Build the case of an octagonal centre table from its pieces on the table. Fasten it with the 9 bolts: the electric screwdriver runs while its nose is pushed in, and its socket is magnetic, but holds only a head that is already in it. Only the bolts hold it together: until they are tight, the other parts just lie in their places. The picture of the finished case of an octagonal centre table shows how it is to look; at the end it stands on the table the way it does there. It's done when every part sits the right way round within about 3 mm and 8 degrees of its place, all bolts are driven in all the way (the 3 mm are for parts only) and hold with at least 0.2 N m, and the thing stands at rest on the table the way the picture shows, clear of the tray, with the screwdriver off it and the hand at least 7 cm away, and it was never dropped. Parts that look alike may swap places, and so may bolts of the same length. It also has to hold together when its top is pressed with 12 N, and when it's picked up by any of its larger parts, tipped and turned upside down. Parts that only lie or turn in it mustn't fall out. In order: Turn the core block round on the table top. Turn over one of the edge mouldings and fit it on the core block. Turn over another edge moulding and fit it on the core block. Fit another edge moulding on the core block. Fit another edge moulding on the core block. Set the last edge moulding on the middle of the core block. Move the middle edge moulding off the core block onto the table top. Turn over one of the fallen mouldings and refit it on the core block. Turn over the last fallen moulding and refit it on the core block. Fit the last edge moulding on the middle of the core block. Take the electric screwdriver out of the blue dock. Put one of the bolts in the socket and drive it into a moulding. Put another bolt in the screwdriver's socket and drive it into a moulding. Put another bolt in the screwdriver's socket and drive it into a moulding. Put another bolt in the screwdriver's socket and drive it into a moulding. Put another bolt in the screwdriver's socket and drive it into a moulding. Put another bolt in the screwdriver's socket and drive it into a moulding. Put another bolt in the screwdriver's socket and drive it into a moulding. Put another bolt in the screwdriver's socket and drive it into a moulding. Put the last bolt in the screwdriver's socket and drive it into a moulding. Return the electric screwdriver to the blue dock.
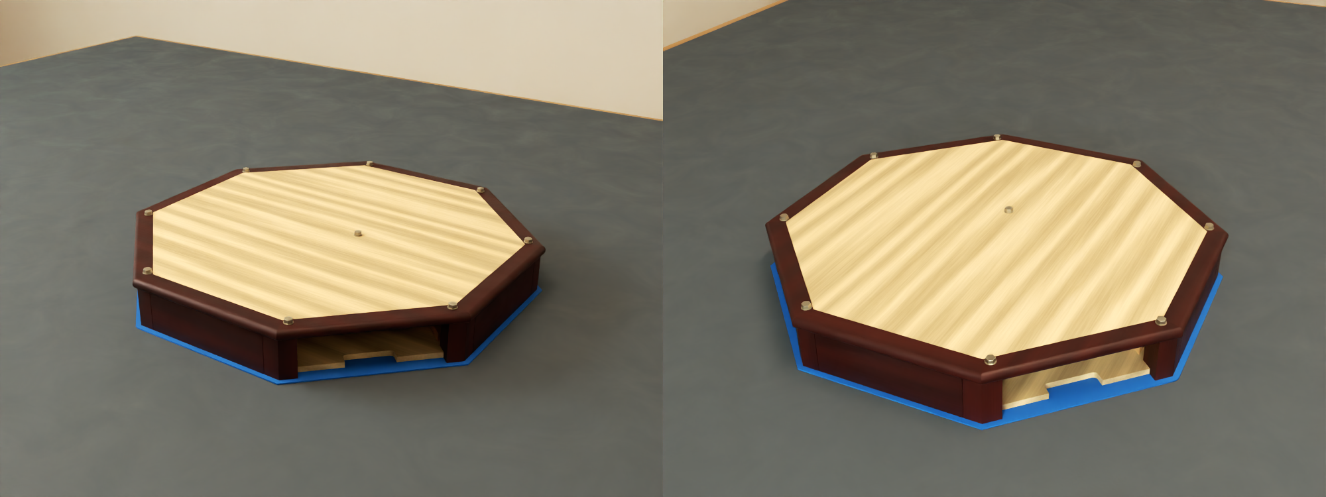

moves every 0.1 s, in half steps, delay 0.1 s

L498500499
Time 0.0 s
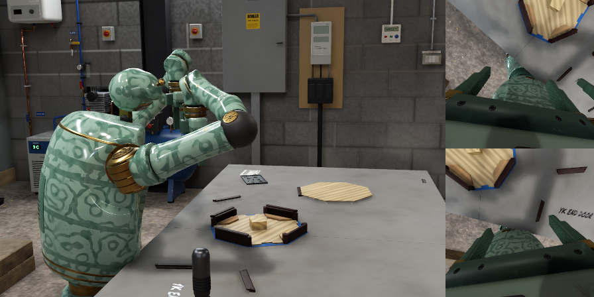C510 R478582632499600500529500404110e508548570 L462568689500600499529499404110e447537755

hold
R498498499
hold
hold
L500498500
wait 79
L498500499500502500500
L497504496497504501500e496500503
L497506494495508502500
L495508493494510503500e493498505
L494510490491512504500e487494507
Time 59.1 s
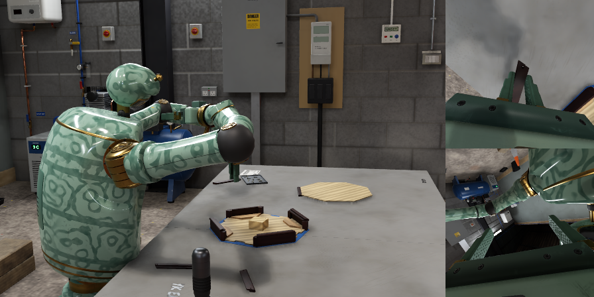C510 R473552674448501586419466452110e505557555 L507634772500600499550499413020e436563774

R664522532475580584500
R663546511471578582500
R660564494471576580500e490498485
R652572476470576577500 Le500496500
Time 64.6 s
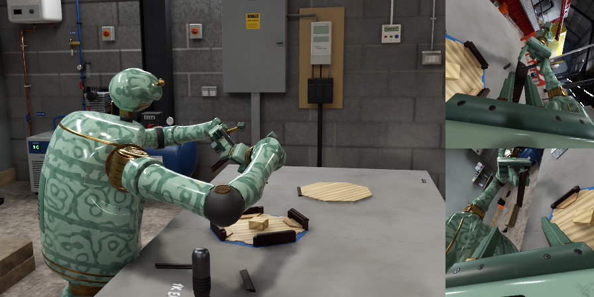C510 R505587653460520590576561520082e497594540 L505584681528515405441425470020e434593775

R483482548522520526500e493564521 L498470453480502482500e524542477
R481488544515512515496 L497482471487500491500
R484494542508506507500e511530531 L498492487493500496500
R486498538504502502496
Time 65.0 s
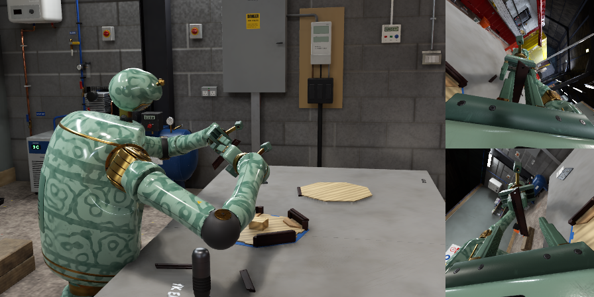C510 R501584664470501596568571520074e497605546 L505578672529500404433429480020e438599771

R488498535
R489498528500500500496
R491498520
R495500513500500500496
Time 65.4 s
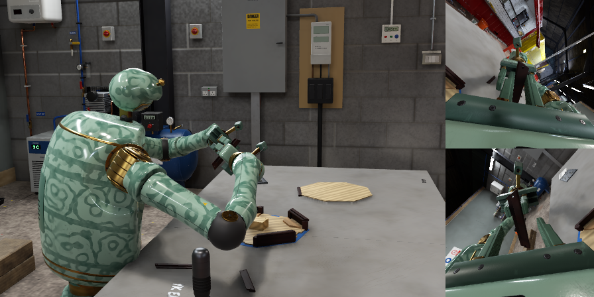C510 R499584671471500596567571521066e500605551 L505578672529499404432429480020e438599771

hold
R498500499500502500496
hold
R498498499500500500496
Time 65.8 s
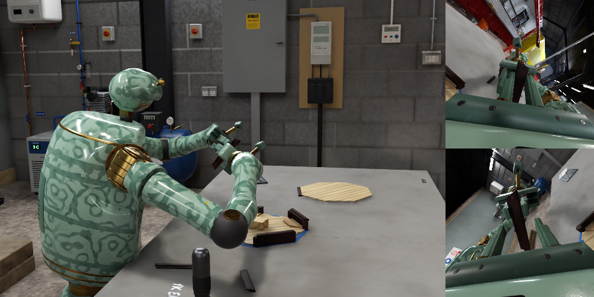C510 R499584672471500596567571520058e501605551 L505579672529499404432429480020e438599771

hold
R500498500500500500496
hold
R498498499500500500496
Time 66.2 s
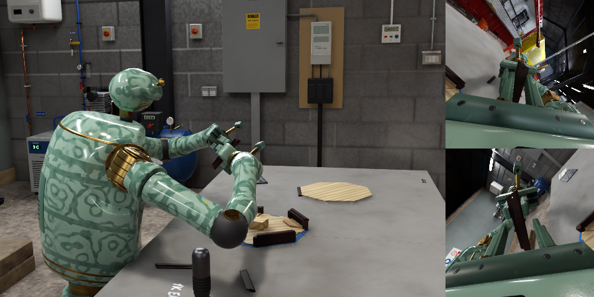C510 R499584672471500596567571520050e501605551 L505579672529499404432429480020e438599771

hold
R498500499500500500496
hold
R497500501500500500496
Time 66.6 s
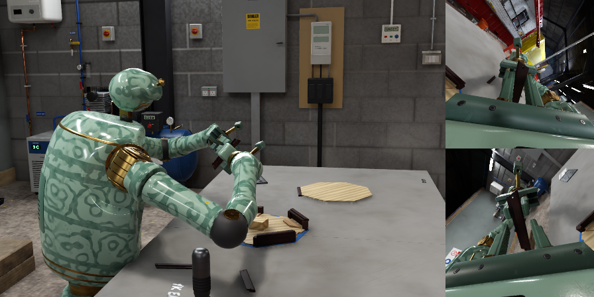C510 R499584672471500596567571520042e501605551 L505579672529499404432429480020e438599771

R499498502
hold
hold
hold
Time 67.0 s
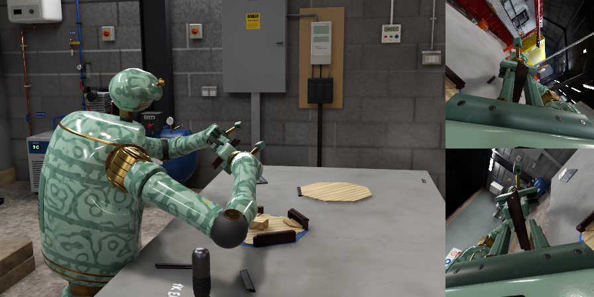C510 R499584672471500596567571520038e501605551 L505579672529499404432429480020e438599771

hold
R498500499
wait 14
R499500502
R498500504
R498500504
R498500504
hold
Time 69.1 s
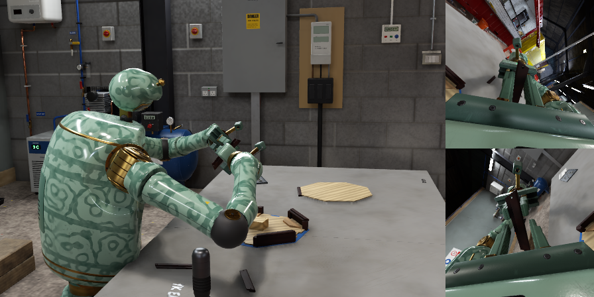C510 R499584673471500596567571520038e501605552 L505579672529499404432429480020e438599771

hold
R498498499500500500496
hold
R498500499500500500496
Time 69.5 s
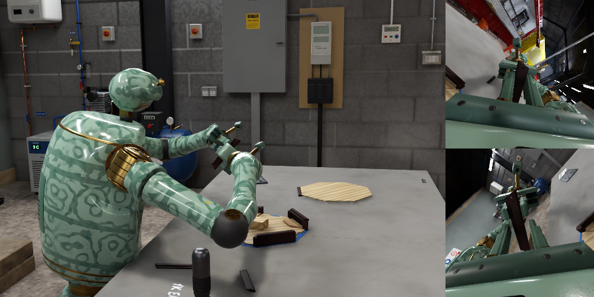C510 R499584673471500596567571520034e501605552 L505579672529499404432429480020e438599771

hold
R498500499500500500496
R500498500
R500498500500500500496
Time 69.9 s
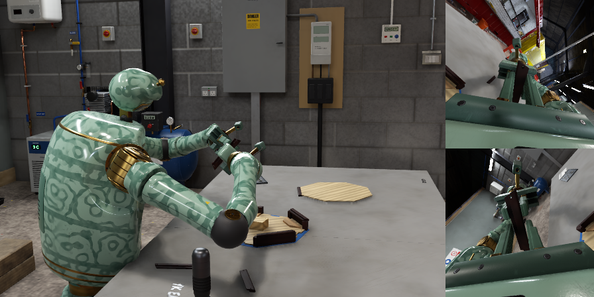C510 R499584673471500596567571520026e501605552 L505579672529499404432429480020e438599771

hold
R498500499500500500496
hold
L498498499
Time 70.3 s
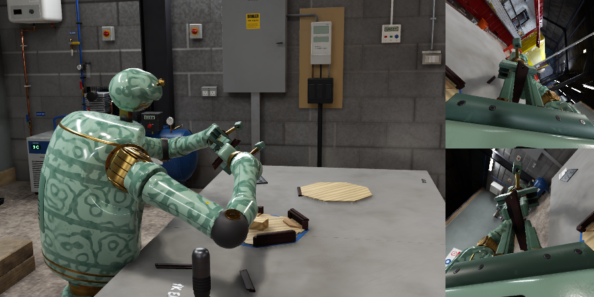C510 R499584673471500596567571520021e501605552 L505579672529500404432429480020e438599771

hold
R498498499498500499496
hold
hold
R500500500
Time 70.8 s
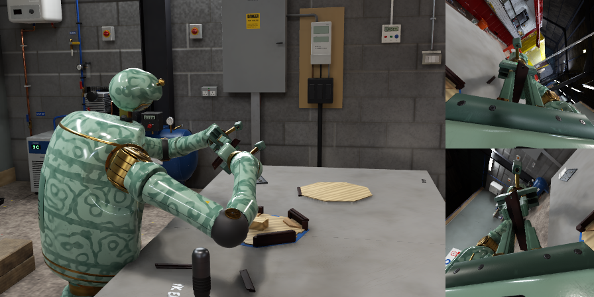C510 R499584673471500596567571520021e501605552 L505579672529499404432429480020e438599771

hold
L498498499500500500523
L498498499
hold
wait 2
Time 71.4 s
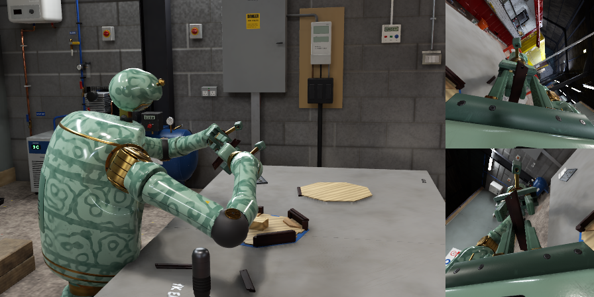C510 R499584673471501596567571520021e501605552 L505578672529499404432429480043e438599771

L497500505
L494500515
L488500535503500499500e475514509
L480502553506502501500
R503504499498500499500 L473514567517506502500e456498519
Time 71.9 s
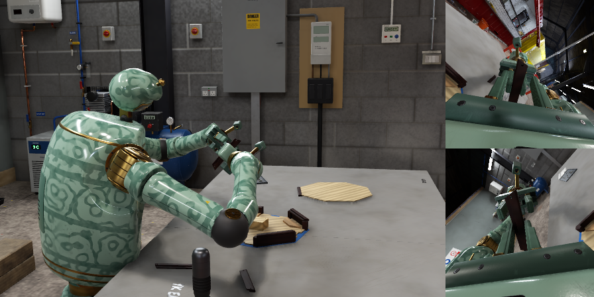C510 R499584673471501596567571520021e501605552 L503579677529501404432429479043e433601774

R510510499493498496500 L465526577532512504500
R527524496482496490500 L462538579548518508500
R548538496474496486500 L461548581561520513500
R563550493464494483500 L462554582569516515500
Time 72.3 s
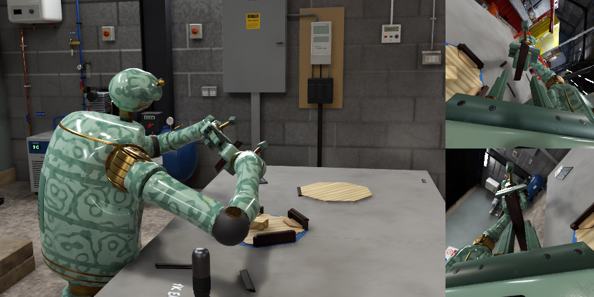C510 R503588672470510595571569515021e503602553 L495585694519528406433434467043e425592779

R571562491453494481500 L460556587574510515500
R577568487447496480500 L458556593576504516500
R581568485445498479500 L460554594576500516500
R582566483441500479500 L463550598576494516500
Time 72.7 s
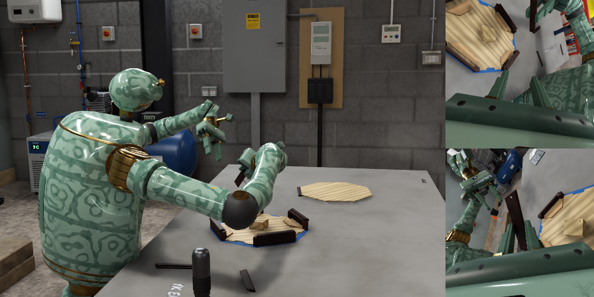C510 R520602670469546584580561496021e509591560 L487598713508574433437451439043e422581781

R582566483439502478500e528434561 L464546601574488515500e486456504
R582564483437504477500 L463542594569486512500
R582564483435506478500 L466538584561486508500
R582562483435508478500 L474528565548488508500
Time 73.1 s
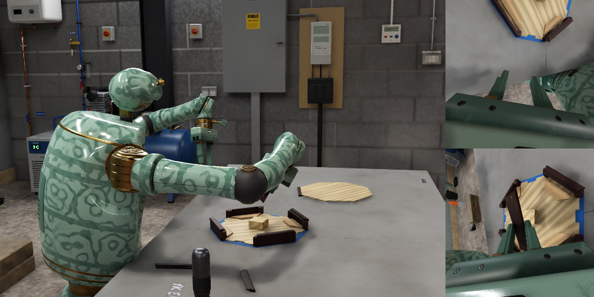C510 R538617666480582554587540472021e515579576 L479608733503598479448483417043e418574781

R578558481435508478500 L482518542531492506500
R570556481441508479500 L490508522519494503500
R557554483452508483500 L495502509509498500500
R540552490468506487500
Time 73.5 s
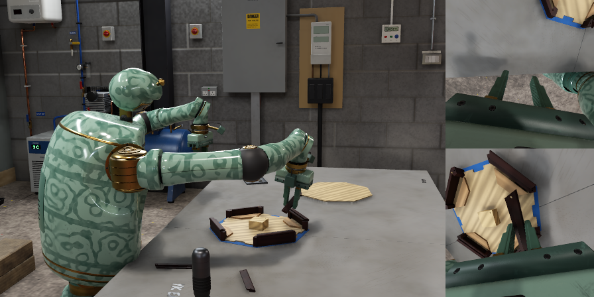C510 R554630662494599513589511455021e515574598 L476611741500600499453499412043e418573781

R520548497482502490500
R505538498491502495500
R500526500
R499514502
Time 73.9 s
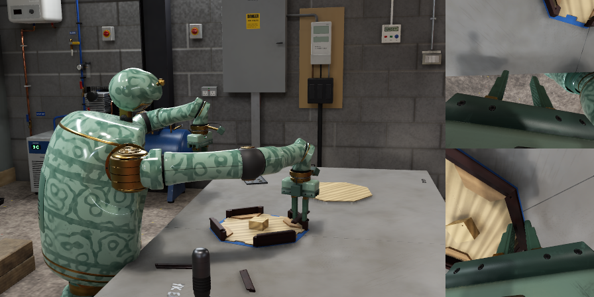C510 R559639661500600500588500452021e515578604 L476611741500600500453500412043e418573781

hold
hold
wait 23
R499500497
R499502497
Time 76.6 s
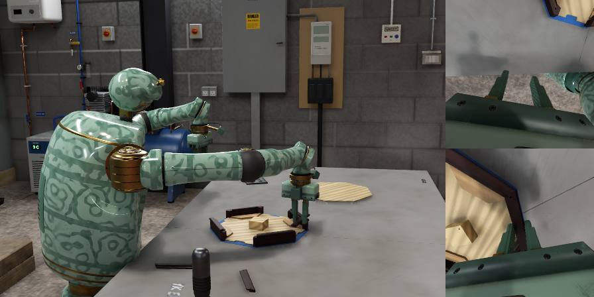C510 R559640661500600500588501452021e515579604 L476611741500600500453500412043e418573781

R499506497
R500508496
R500508496
R499508497
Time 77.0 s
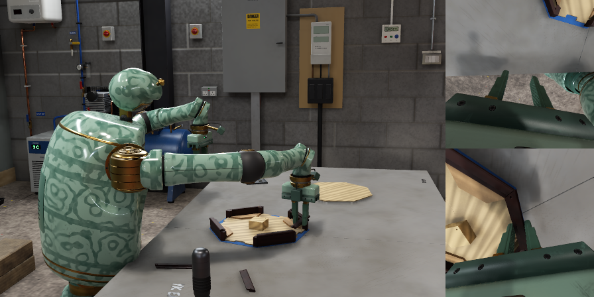C510 R559642661500600500588501452021e515580603 L476612741500600500453500412043e418573781

R498508499
R497506501
R497504501
R496502500
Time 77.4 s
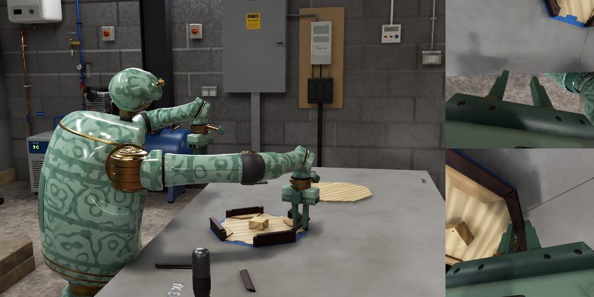C510 R558643661500600500588501452021e515581603 L476611741500600500453500412043e418573781

R495502502
hold
R497502501
hold
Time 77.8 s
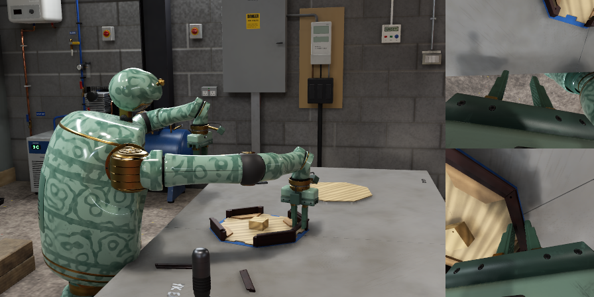C510 R558644661500600500588501452021e515581603 L476611741500600500453500412043e418573782

R498502499
hold
hold
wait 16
R498500499500500500515
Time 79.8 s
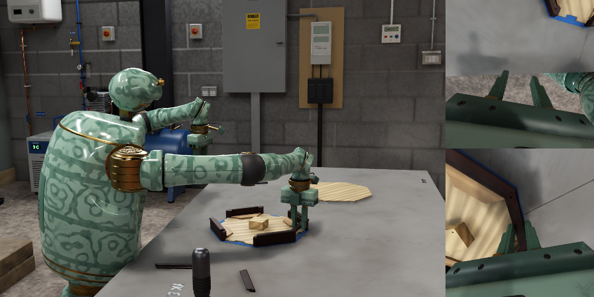C510 R558644661500600501588501452021e515581603 L476611741500600500453500412043e418573781

R498500499500500500512
hold
hold
R500494500
R500488500
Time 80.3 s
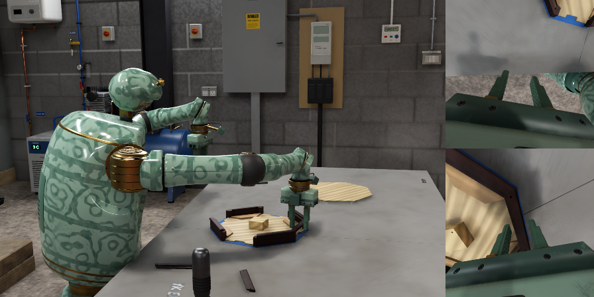C510 R558645661500600501588501452036e515581603 L476611741500600500453500412043e418573781

R499480502
R498466499
R498454499
R499452497
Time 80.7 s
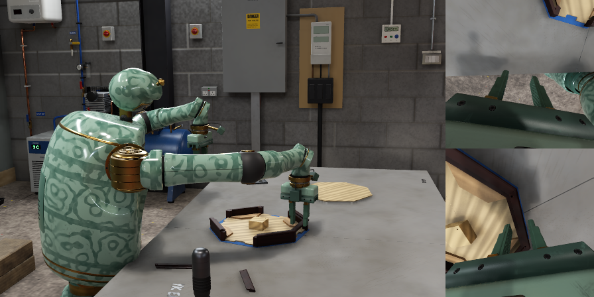C510 R558639661500600501588501452033e515577602 L476611741500600500453500412043e418573781

R499458497e500470500
R500470500
R499482502
hold
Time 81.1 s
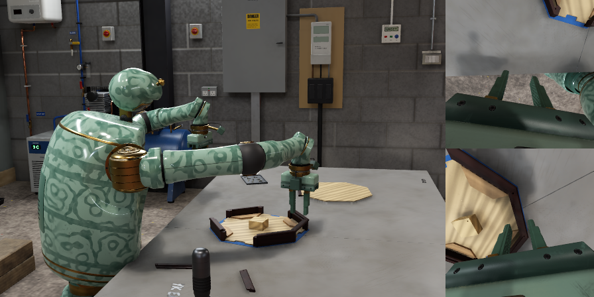C510 R558631661500600501588501453033e515573602 L476611741500600500453500412043e418573781

hold
hold
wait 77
B500501498
B500504491
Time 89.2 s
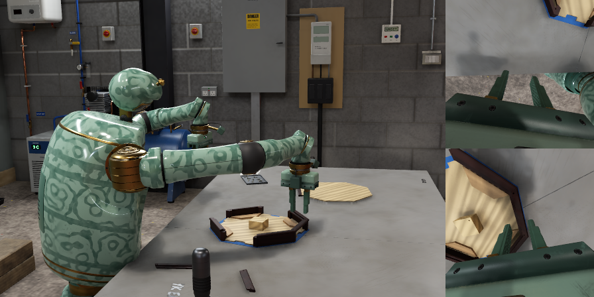C510 R558631661500600501588501452033e515573602 L476611741500600500453500412043e418573782

B500510481
B501516470
R499498502 B502521459
B502525449
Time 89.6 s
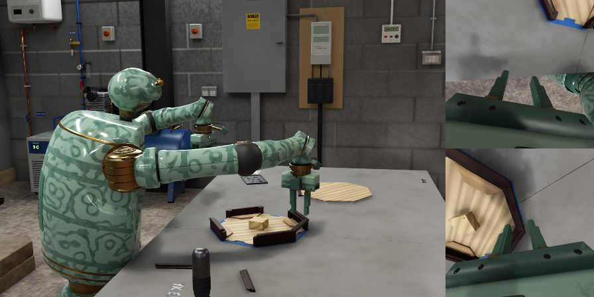C510 R558631654500600501584501446033e510573598 L482611740500600500446500416043e429573785

B502529440
B503533434
B504537428
B504538425
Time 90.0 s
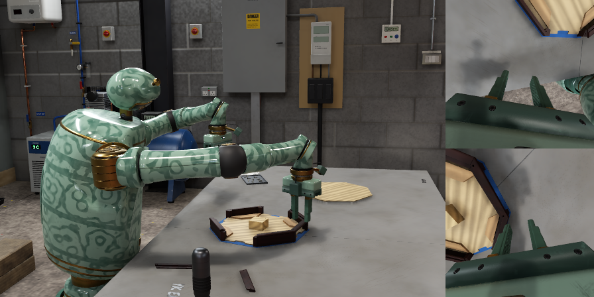C510 R556631636500600501573501431033e497573590 L497611734500600500432500427043e455573789

B504538423
B504538423
B503538424
B503536428
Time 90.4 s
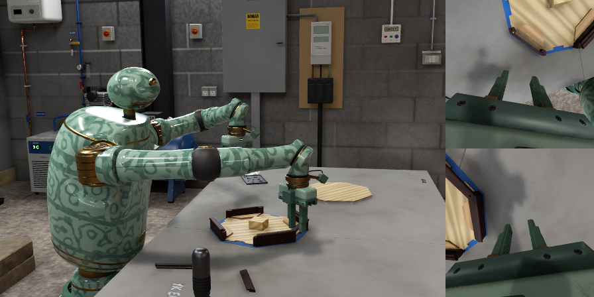C510 R548631614500600501555501416033e480573583 L514611724500600500416500445043e486573786

B503533435
B503530441
B502525449
B501520459
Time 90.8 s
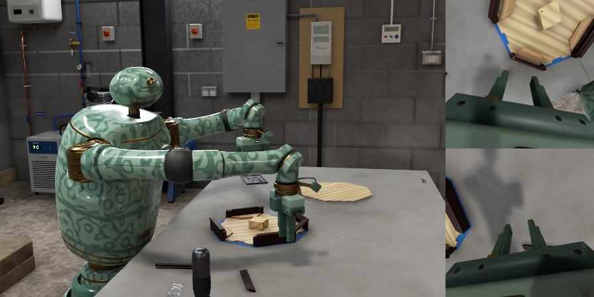C510 R539631599500600501538501407033e467573581 L526612713500600500407500462043e509573780

B501516469
B501510481
B500504492
hold
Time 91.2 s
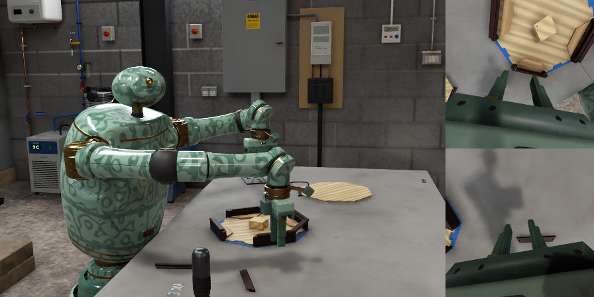C510 R534631593500600501530501405033e462573581 L531612707500600500405500470043e517573776

hold
hold
hold
hold
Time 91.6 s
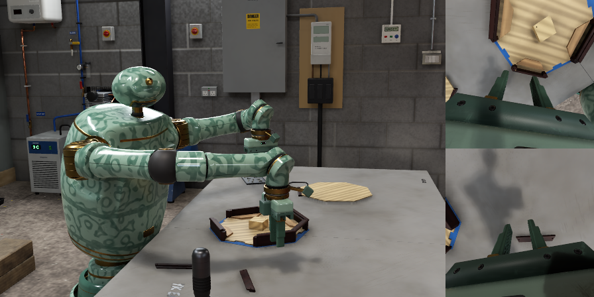C510 R534631593500600501530501405033e462573581 L530611707500600500405500470043e517573777

hold
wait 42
R498498499500498500518
R495498497500492500500
R489498494500482500500
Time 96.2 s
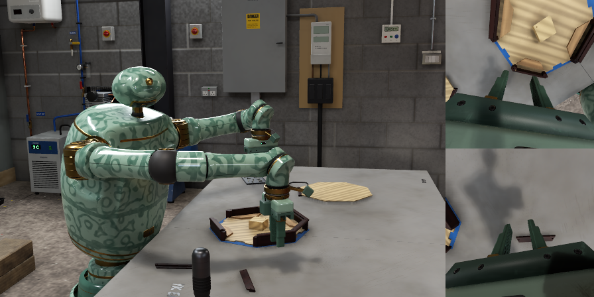C510 R534631592500600501531501405050e462573580 L530611707500600500405500470043e517573777

R481500490500464500500
R472498485500446500500
R464498478500432500500
R461496476500424500500
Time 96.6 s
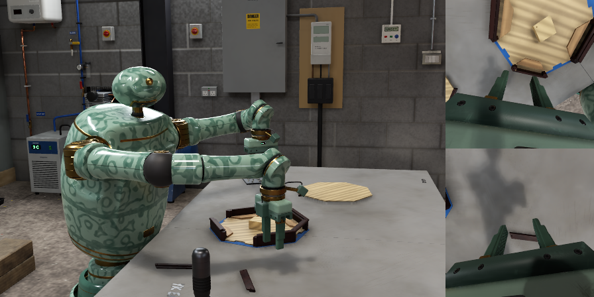C510 R529631590500600501560501420051e457575574 L530611707500600500405500470043e517573777

R458498477500422500500
R458500477499422502500
R459502475499422502500
R461506475500426500500
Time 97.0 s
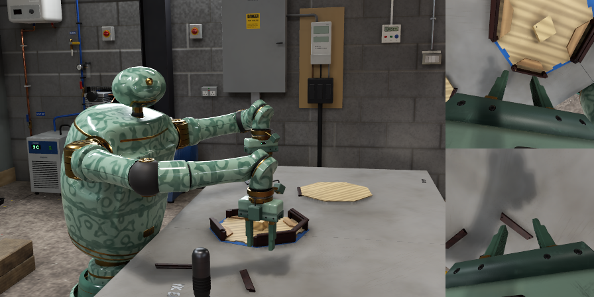C510 R520631584500600500595501468051e449578566 L530611707500600499405500470043e517573777

R467514477500438500500
R472522485500452500500
R483528493500470500500
R493532496500486500500
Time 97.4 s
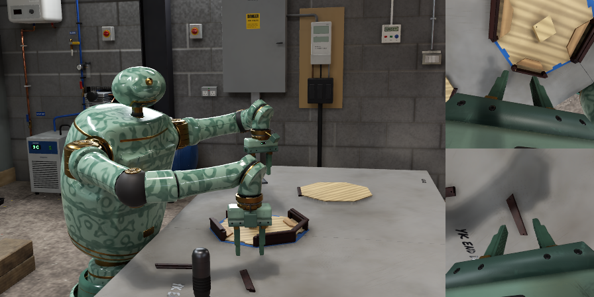C510 R514635580500600501599500510051e443584562 L530611707500600500405500470043e517573777

R496526498500496500500
R498518499
hold
R499500502
